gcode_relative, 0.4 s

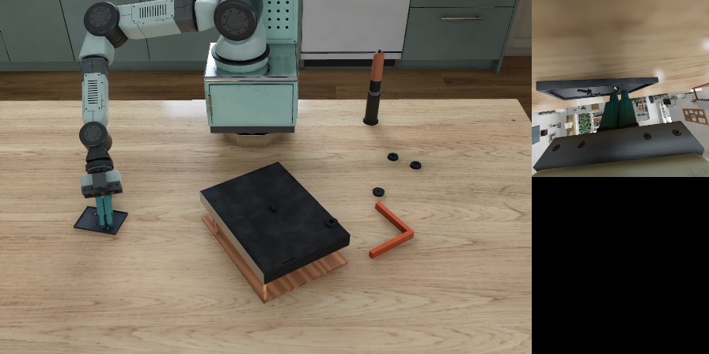R 424 -357 21, 81 19 -56, -24 97 0, 6. Camera 1460 63 1033, -77 -1 -64, -1 100 -1

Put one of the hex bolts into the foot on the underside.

G91 G1 X1.5 Y5.5 Z20.2 A0.0 B0.5 C0.3 S0.0
